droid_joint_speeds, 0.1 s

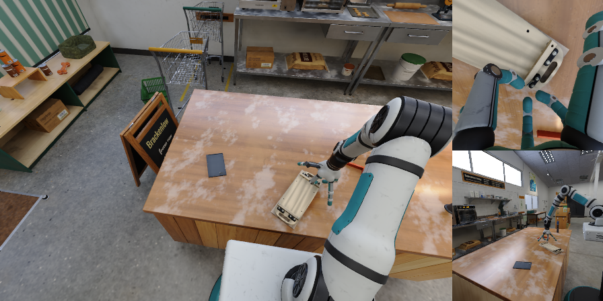R joints 21 47 103 7 29 31, 558 -176 54, 4 5 -100, 54 -84 -2, 28, tips 0 -22 132, 113 -36 129, 13 18 133, -13 17 132, -113 -36 129. Torso joints 720. Base. Camera 18 197 900, 61 9 -78, 15 -99 0

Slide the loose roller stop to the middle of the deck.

[-0.06, -0.05, 0.00, -0.16, 0.05, -1.73, 0.83, 0.000, 0.000, 0.000, 0.000, 0.000, 0.000, 0.000, 0.000, 0.000, 0.000, 0.000, 0.000, 0.000, 0.000, 0.000, 0.000, 0.000, 0.000, 0.00]
